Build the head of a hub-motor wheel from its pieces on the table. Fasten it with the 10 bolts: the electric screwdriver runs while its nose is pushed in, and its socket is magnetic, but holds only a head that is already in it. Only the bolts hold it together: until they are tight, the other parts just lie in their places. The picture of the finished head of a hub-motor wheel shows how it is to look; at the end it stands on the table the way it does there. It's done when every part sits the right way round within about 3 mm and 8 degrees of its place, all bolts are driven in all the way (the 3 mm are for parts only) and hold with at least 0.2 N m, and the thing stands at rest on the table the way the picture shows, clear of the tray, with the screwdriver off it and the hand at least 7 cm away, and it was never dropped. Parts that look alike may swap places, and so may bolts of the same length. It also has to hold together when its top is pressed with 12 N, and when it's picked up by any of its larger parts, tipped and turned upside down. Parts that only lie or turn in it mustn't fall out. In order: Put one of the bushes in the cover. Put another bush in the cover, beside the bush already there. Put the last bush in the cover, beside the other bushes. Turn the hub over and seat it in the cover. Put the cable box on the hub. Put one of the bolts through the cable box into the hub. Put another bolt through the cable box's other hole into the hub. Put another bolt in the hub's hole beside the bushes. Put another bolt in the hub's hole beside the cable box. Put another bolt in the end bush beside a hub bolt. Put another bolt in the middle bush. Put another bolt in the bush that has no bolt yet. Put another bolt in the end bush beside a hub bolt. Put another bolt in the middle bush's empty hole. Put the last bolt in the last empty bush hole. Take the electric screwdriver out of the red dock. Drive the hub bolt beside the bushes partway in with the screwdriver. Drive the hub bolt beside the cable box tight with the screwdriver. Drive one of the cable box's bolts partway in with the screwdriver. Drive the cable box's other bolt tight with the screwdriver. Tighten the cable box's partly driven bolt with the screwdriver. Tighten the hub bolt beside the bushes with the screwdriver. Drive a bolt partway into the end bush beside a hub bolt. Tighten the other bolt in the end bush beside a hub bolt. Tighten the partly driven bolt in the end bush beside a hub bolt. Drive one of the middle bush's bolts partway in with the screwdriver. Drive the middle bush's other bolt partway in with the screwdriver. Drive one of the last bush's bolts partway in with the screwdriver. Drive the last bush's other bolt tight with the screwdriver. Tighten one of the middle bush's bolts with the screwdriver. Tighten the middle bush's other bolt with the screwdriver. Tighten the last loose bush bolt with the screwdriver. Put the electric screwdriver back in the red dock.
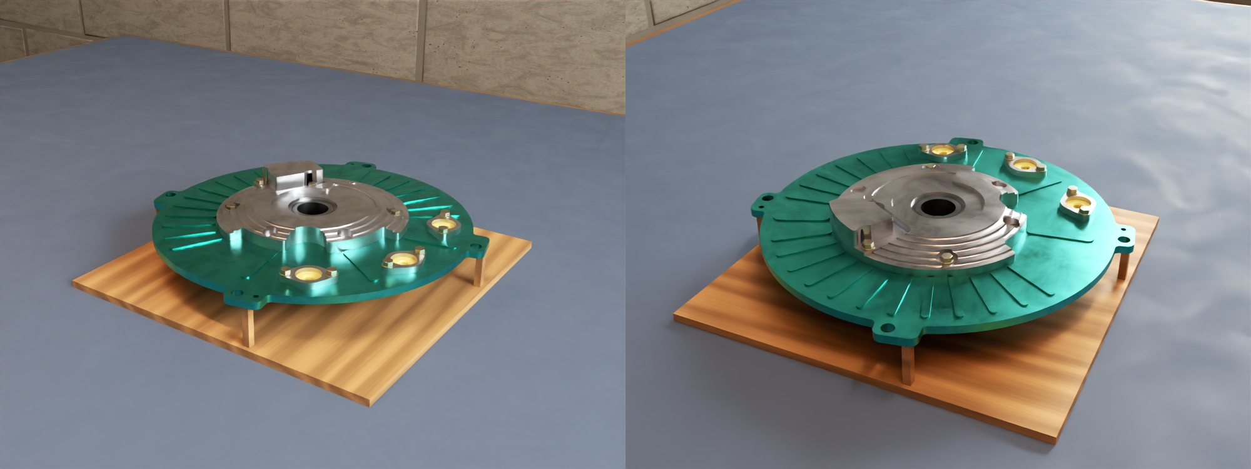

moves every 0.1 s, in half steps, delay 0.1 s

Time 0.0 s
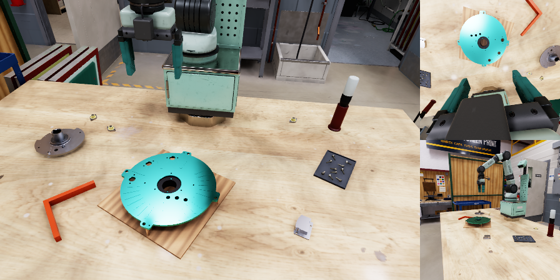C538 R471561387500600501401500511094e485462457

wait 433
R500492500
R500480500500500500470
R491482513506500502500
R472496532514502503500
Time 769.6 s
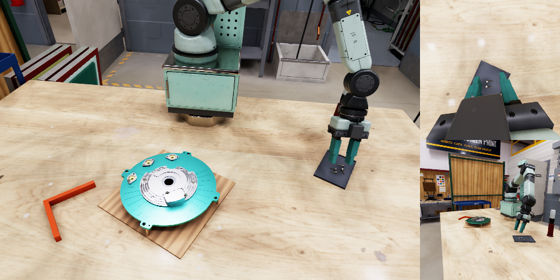C538 R602631394496593465400496501040e567512451

R539524514498498494500
R525522509500498496500
R512518505
R504514502
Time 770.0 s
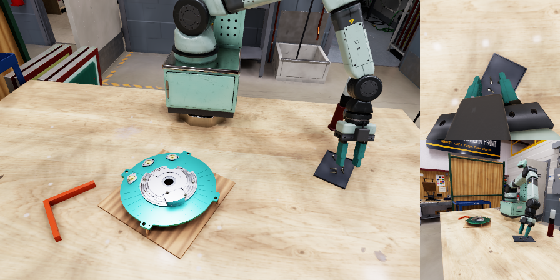C538 R610636397499593463400499500040e571518454

hold
hold
hold
hold
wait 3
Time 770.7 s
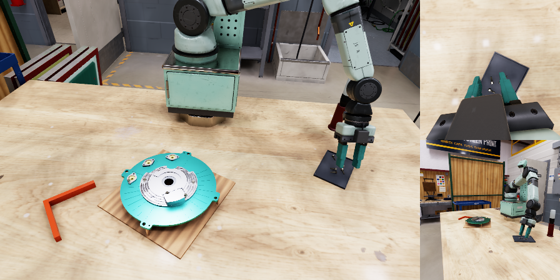C538 R610637397499593463400499500040e572520454

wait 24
R500502500498500500473
R498506500
R498510498500498500500
R500510496
R502510496
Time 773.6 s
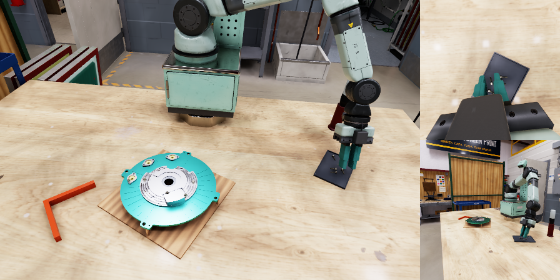C538 R610639397500593463400499499013e572520454

R502510496
R500510498
R498510498
R498510498498498498500
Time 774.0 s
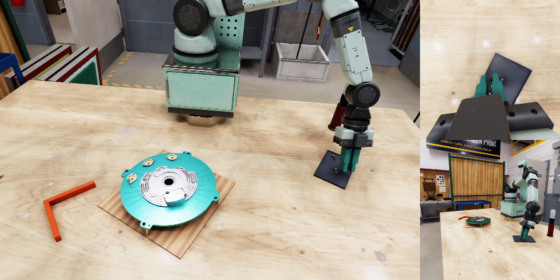C538 R610641396500593463400499499013e573522453

R500508498
R502506500500500500500
R502506500
R500506500
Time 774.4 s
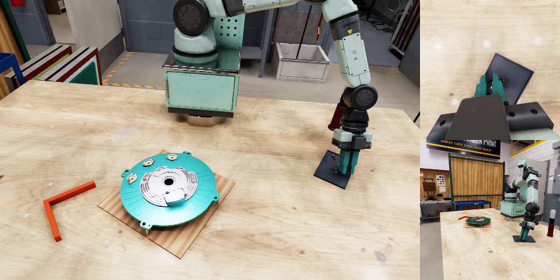C538 R610642396501593462400500498013e573524454

R500506500
hold
R500504500
R500506500
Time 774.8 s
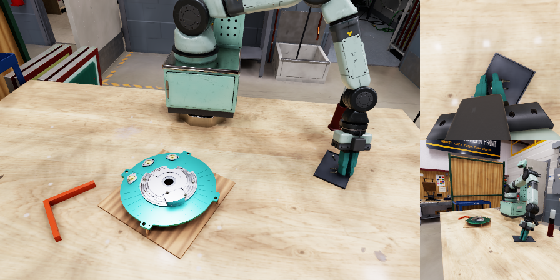C538 R610644396500593462400500498013e574525453

R500506500
R500504500
R500500500
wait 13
R500500502
R500500504
R500500506
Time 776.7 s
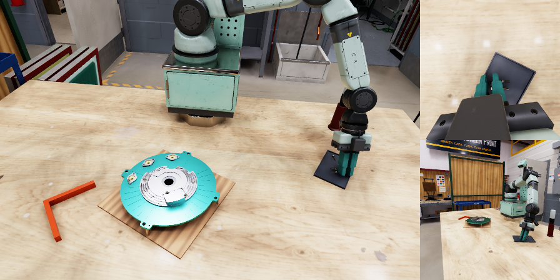C538 R610644396500593462400500498013e574525454

R498500506
R498500506
R500500504
hold
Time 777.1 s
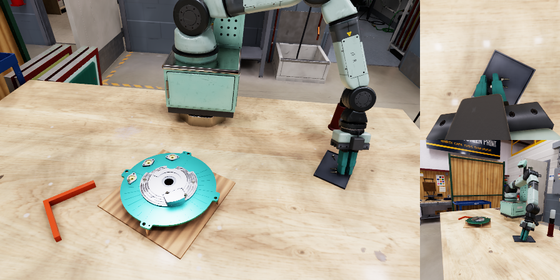C538 R610644397500593462400500498013e574525455

R500500502
hold
hold
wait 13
R500500500500500500487
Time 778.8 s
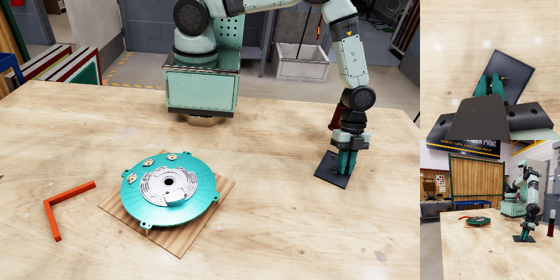C538 R610644398500593462400500498013e574525455

hold
hold
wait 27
R500498500
R500486500
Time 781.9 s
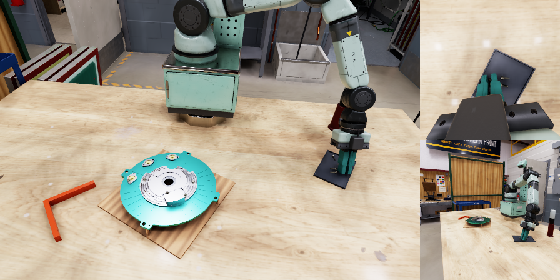C538 R610644398500593462400500498008e574525455

R494474498502500500500
R469468492508498500500
R443470483514498501500
R418476477520498501500
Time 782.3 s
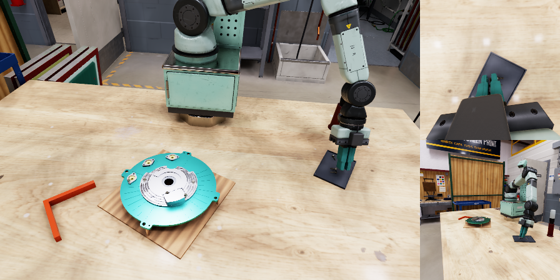C538 R605639397501594466400500498008e571519453

R406484478524496503500
R400486476524496503500
R400488476522496501500
R402488474518496501500
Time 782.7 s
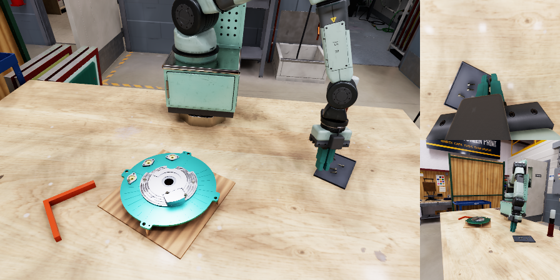C538 R585635392501598482400500495008e557508435

R402486472512498501500
R402486470508498502500
R404486468506496502500
R404486466502496500500
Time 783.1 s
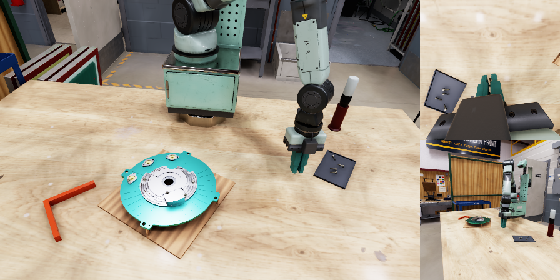C538 R564632386501600490400500492008e540502421

R404488468500496500500
R400486470
R398486470500498502500
R400486468500496500500
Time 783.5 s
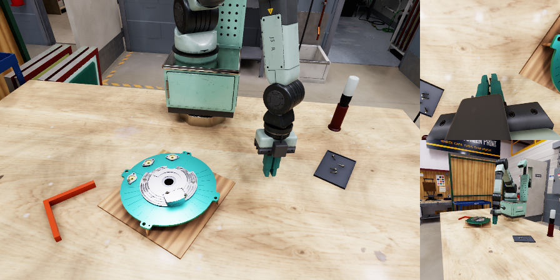C538 R542629380501600491401500490008e524497415

R400488468500496500500
R402488466498496500500
R404488466496496500500
R404488468492496498500
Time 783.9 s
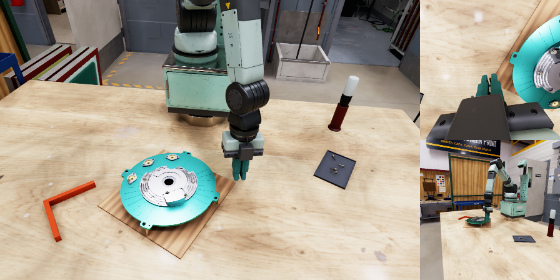C538 R520626372501599490401500487008e507494411

R406486470488498499500
R406486466482498499500
R412488467480496497500
R420490469480496497500
